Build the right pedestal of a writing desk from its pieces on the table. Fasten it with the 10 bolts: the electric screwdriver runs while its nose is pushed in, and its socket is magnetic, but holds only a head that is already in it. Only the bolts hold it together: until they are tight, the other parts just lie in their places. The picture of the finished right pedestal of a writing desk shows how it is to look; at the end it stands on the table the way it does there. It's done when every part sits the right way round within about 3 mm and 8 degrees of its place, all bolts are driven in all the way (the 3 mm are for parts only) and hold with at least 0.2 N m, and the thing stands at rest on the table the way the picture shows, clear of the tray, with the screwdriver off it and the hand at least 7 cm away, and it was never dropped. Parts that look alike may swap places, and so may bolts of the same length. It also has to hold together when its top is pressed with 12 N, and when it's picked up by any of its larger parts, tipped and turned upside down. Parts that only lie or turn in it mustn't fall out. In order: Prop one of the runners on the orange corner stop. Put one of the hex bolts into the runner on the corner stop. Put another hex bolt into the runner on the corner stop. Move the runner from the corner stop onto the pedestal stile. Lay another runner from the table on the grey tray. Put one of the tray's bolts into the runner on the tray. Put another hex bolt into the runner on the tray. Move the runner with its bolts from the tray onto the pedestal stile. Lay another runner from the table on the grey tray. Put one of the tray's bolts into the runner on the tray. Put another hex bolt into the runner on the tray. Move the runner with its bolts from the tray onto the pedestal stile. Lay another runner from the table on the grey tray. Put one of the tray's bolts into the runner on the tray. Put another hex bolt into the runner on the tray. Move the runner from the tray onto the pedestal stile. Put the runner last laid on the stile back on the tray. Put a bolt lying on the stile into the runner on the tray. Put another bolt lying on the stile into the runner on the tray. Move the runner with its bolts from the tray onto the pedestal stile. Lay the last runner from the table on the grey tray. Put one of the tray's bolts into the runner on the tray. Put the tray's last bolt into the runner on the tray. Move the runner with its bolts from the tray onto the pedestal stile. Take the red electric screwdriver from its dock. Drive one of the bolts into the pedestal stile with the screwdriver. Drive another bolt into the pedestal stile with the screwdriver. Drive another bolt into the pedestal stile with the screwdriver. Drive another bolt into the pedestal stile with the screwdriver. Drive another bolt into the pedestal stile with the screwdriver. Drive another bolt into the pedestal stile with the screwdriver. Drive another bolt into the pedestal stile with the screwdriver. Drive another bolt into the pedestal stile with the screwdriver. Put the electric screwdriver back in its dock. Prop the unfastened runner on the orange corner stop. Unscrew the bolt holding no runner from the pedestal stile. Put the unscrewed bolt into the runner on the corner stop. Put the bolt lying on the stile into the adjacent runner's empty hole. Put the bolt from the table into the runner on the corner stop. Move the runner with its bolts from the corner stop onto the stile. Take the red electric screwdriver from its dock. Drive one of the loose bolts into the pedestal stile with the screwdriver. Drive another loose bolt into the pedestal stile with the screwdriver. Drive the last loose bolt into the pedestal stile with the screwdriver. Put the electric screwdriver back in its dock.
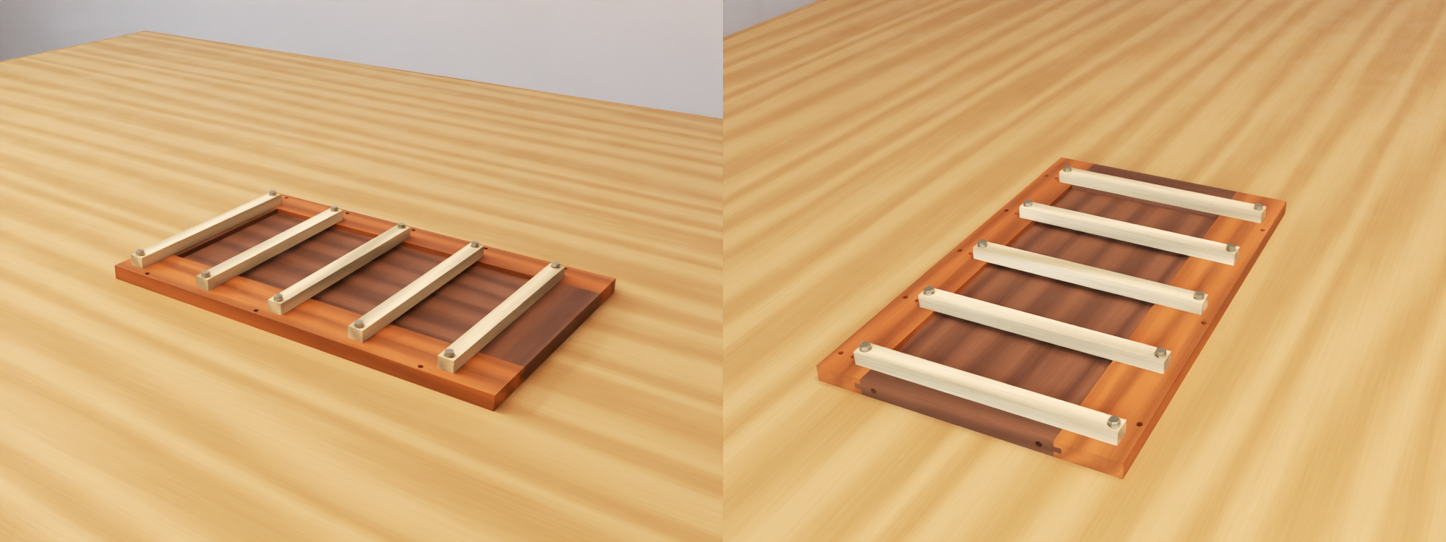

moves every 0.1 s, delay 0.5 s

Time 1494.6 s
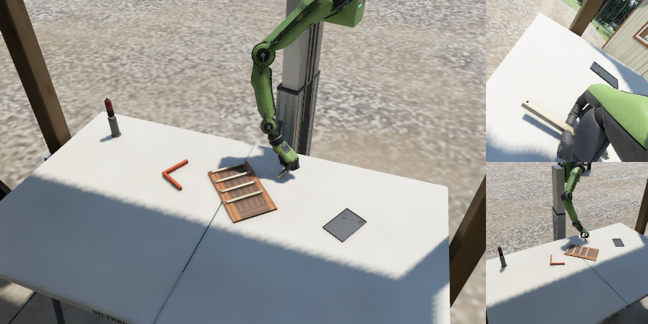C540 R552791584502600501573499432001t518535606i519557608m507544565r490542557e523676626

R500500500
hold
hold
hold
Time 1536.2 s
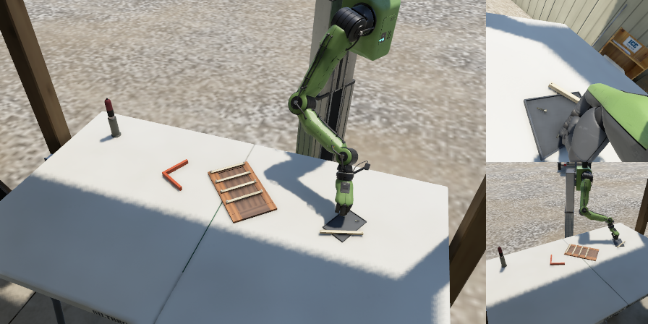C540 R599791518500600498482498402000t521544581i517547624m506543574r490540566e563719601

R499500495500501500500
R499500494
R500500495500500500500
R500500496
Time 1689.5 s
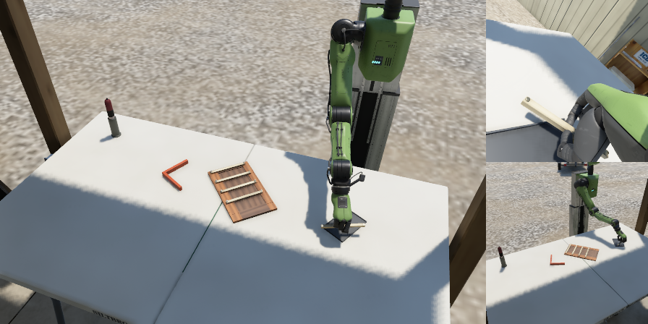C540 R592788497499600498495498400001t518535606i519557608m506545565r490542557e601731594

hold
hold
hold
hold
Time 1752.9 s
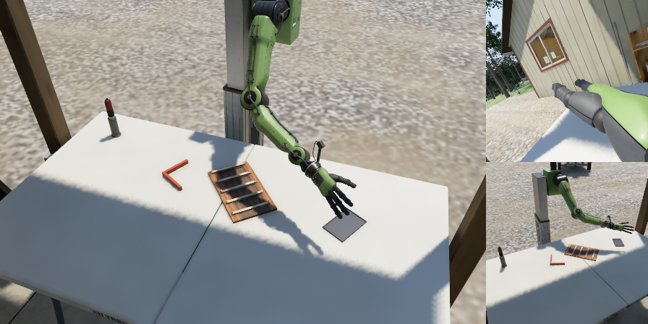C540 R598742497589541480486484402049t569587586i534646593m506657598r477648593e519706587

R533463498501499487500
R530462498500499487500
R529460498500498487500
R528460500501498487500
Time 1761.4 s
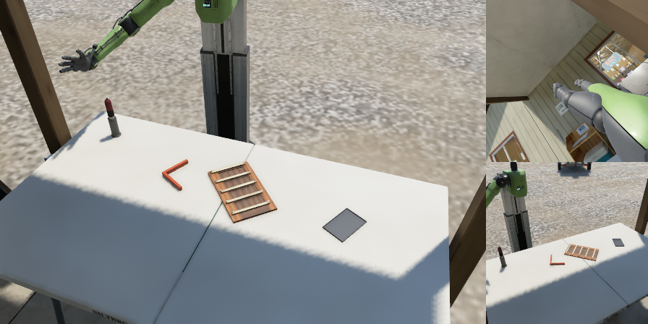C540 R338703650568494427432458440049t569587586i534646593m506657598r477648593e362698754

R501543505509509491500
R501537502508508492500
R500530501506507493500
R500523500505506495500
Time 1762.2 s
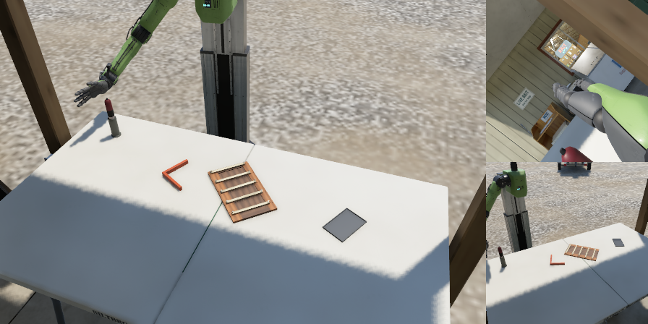C540 R339745658551499414414496449049t569587586i534646593m506657598r477648593e376711758

hold
hold
hold
hold
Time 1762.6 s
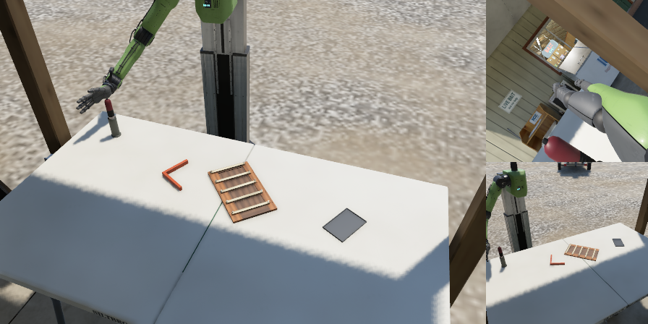C540 R339750658547500412412502453049t569587586i534646593m506657598r477648593e377713758

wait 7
R501500499
R507500496
R514500493
R519500491500499500500
R522499489
R523499487
R522499487
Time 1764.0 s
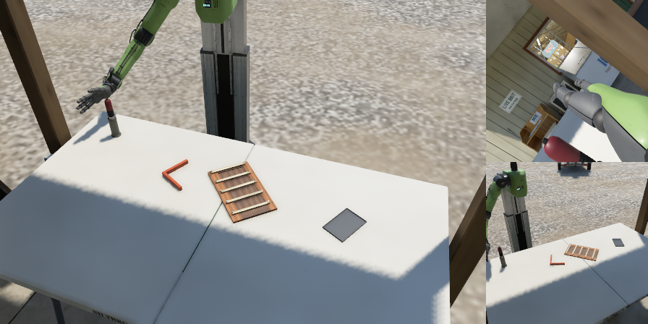C540 R339750658547500412412501453049t569587586i534646593m506657598r477648593e377713758

R519499488
R515500490
R508500494
R503500498500500500500
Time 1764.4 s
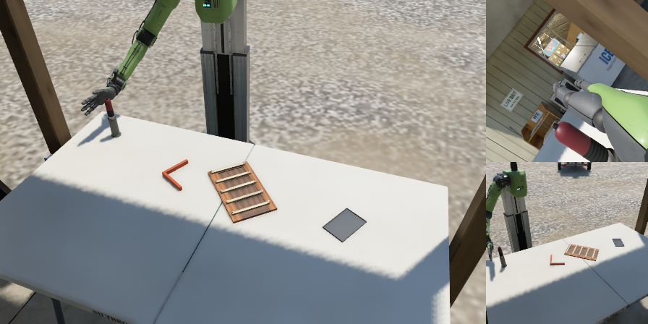C540 R348750653548500412412501452049t569587586i534646593m506657598r477648593e381715759

hold
hold
hold
Ri500499501
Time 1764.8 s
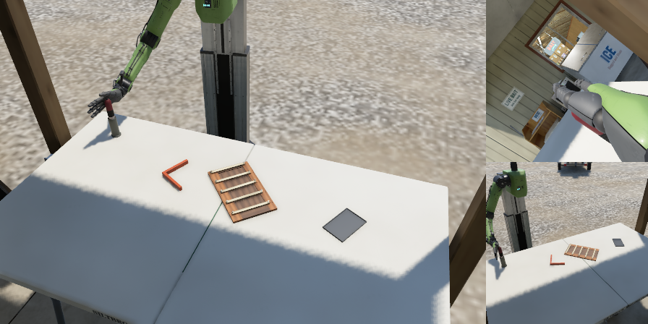C540 R355750649547500412412501453049t569587586i534646593m506657598r477648593e384717758

Rt500502499i497488511m500494506r500499502
Rt498504497i493468518m499473519r503486513
Rt497507495i491450513m499447519r507460521
Rt496506495i492451501m499444506r508444511
Rt497504496i496471494m500460496r506452497
Rt498502498i498486495m500482495r503472492
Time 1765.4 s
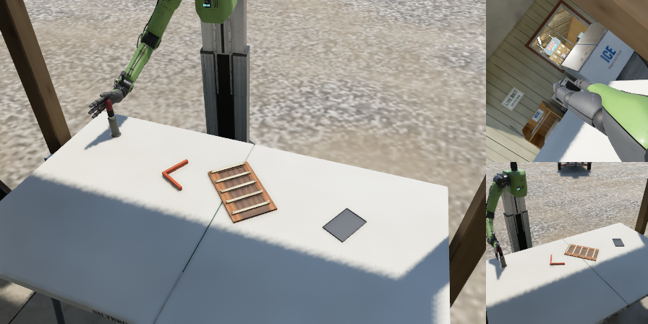C540 R356750648547500412412501453049t569587586i534645594m506657598r477648593e385718758

Rm500492498r501488496
Rm500495498
Ri500499500
Ri500487493m500484491r501486492
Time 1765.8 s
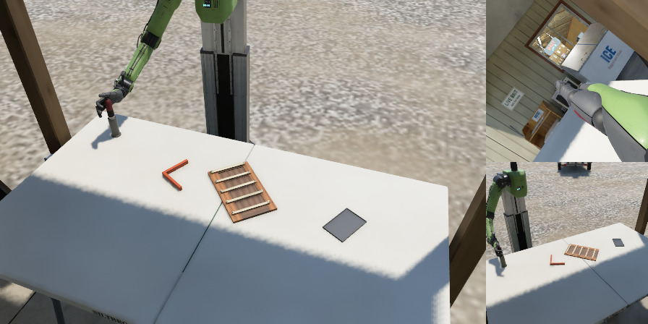C540 R356750648547500412412501453000t565594581i524589608m505598616r485597613e385718758

Rr501486492
Ri500488492m500487491r501487492
Ri500490491m500489490r500489490
Ri500491491m500490490r500491490
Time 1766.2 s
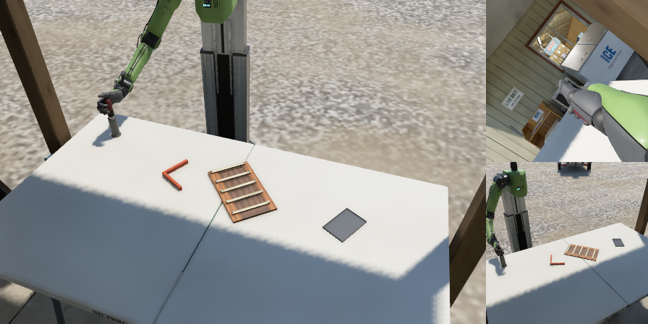C540 R356750648547500412412501453000t564596580i523581605m505585612r487579606e385718758

Ri500492490m500491489r500492489
Ri500494490m500493489r500502502
Ri499501501m500493489
Rm500493488
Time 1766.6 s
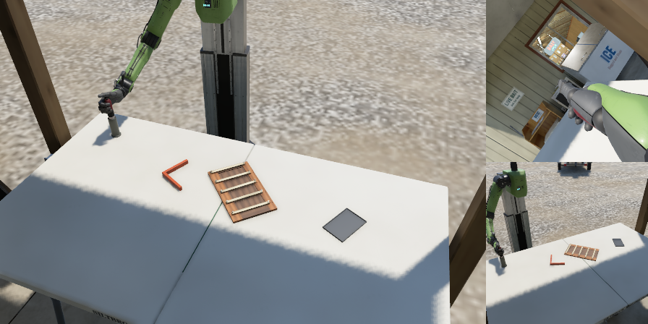C540 R356750648547500412412501453000t564596580i523566597m505568602r488563597e385718758

Rt499500500i501499499m500499499r501499498
Rt498501500i501498498m500499498
Rt496502499i500498497m500499497r500497497
Rt495503499i499498496m500499496r500497496
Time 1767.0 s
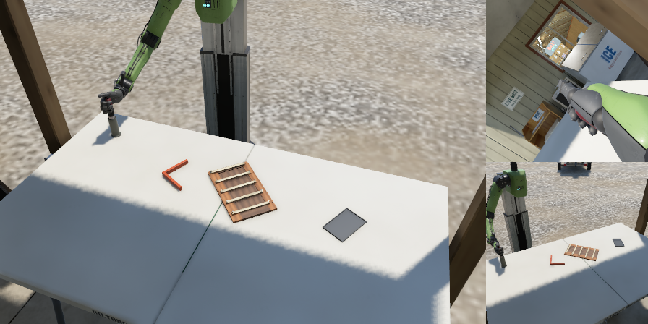C540 R356749648547500412412501453000t564596580i522557585m505557587r487557590e385718758

Rt495502499m500498496r500497496
Rt496502499i500498496m500499496r500497496
Rt496501499i500498496m500498496r500498497
R499501501t497501499m500498496r500498497
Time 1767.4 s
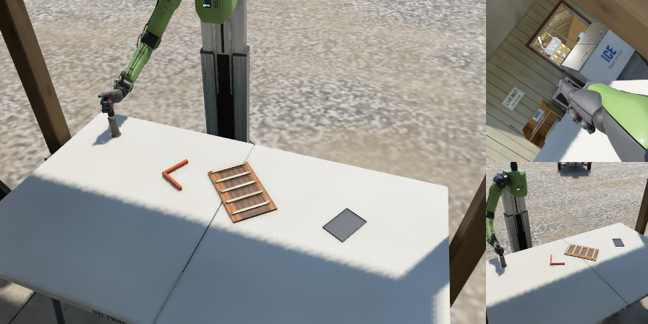C540 R356749648548500412412501452000t563596580i523557586m505554584r488558590e384718758

R500494501501500500500i500498496m500499496r500498497
R500486501501498500500m500499496r500498497
R500475501500496500500i500498496m500499496r500498497
R499467501500495500500m500499496r500498497
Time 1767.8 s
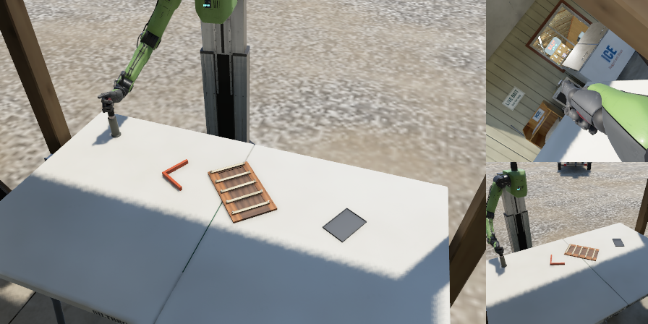C540 R356749648548500412412501452000t557599579i522555582m505552582r488555586e384718758

R500464502500494501500t499500500i500499496m500499496r500498497
R501464502500493501500i500499496m500499496r500498497
R502464502500492500500i500499496m500499496r500498497
R502466502500492500500i500499496m500499496r500499497
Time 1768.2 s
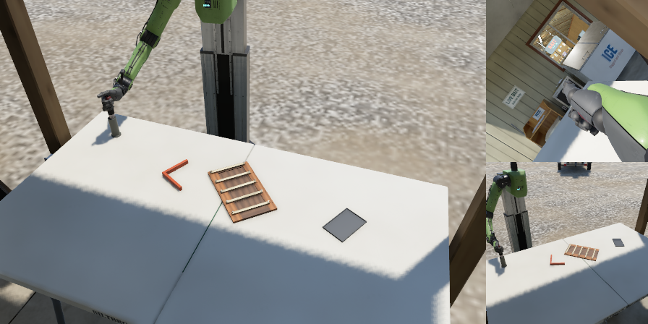C540 R356745649550501413413501450000t555600578i522552579m505549579r488553583e381715762

R502471502500493500500i500499496m500499496r500499497
R501479502500494500500i500499496m500499496r500499497
R501488501i500499496m500499496r500499497
Ri500499496m500499496r500499497
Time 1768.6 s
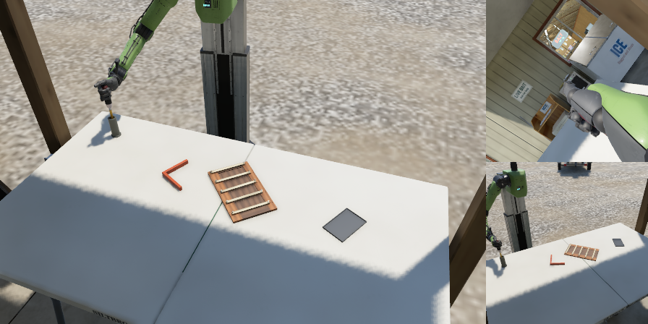C540 R356730649558501419419501442000t554600578i522550578m505547577r488550580e371706767

R500499500500500501500t501500500m500500495r500499497
R500500500t504499501i500499496m500500495r500499497
Rt507498501m500500495r500499497
Rt508497502i500499496m500500495r500499497
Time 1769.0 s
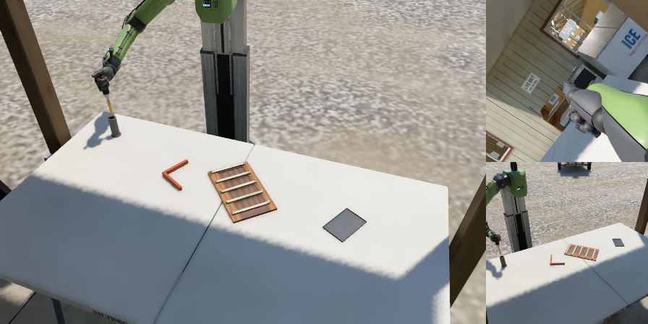C540 R357719650566500425425501434000t554600578i522548576m505544575r488548579e365699769

Rt506497501i500499496m500500495r500499497
Ri500499496m500500495r500499497
Ri500500495r500499497
Ri500500495m500500495r500499497
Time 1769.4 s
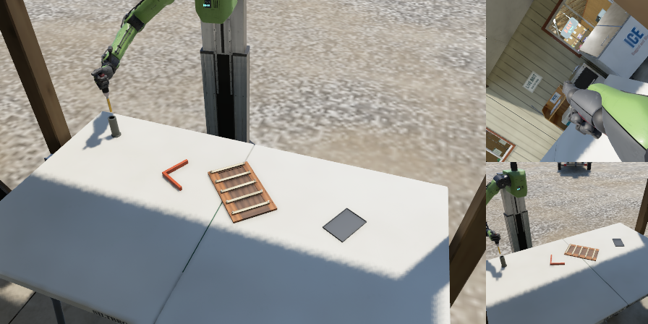C540 R357719650566500425425501434000t557599578i522547576m505543574r488546577e365699769

Rr500499497
Ri501500495m500500495r500499497
Rr500499497
Ri500500495m500501495r500499497
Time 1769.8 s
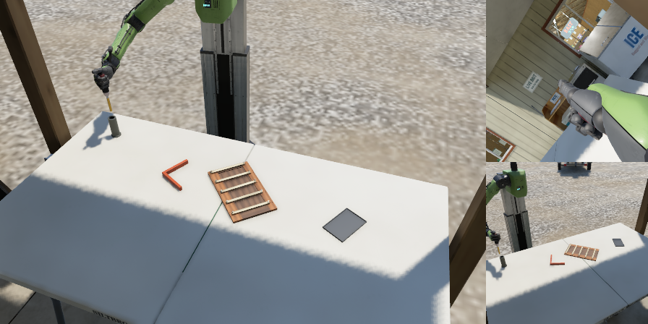C540 R357719650566500425425501434000t564595580i522545574m505541572r488544575e365699769

Rm500501495r500500496
Ri500500495r500500496
Rm501501495r500500496
hold
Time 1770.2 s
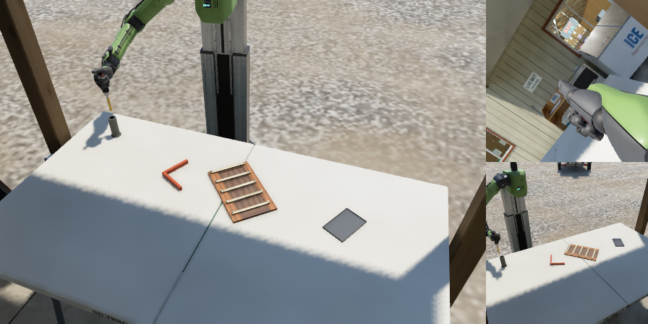C540 R357719650566500425425501434000t565595580i522544573m505540570r488542573e365699769

Ri500500495m500501495r500500496
Rm500501495
Rm500501495r500500496
Ri501501495m500501495
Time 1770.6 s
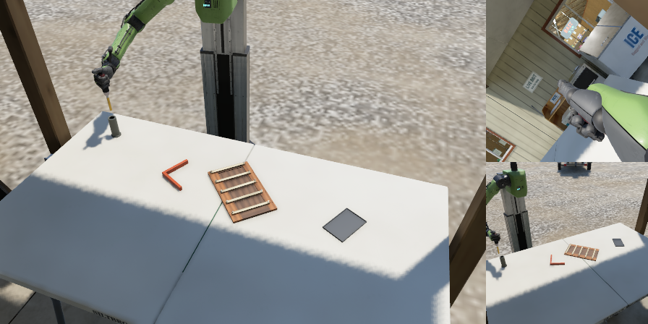C540 R357719650566500425425501434000t565595580i522542572m505539569r488541572e365699769

Rr500500496
Rm500501495
Ri500501495m501502495r500500496
Rm501502495
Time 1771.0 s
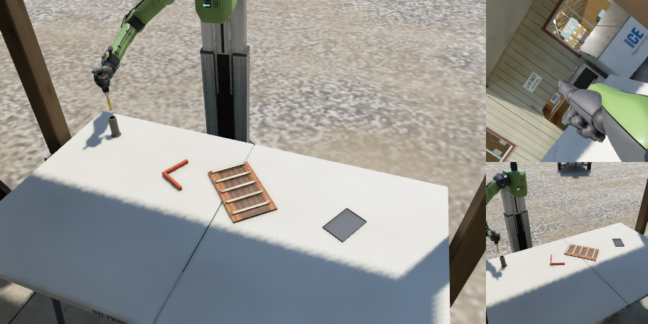C540 R357719650566500425425501434000t565595580i522541571m505537568r488540570e365699769

Ri500501495m500502495r500500496
Ri500501495m500502495
Rm500502495r500500496
Ri500501495m500502495
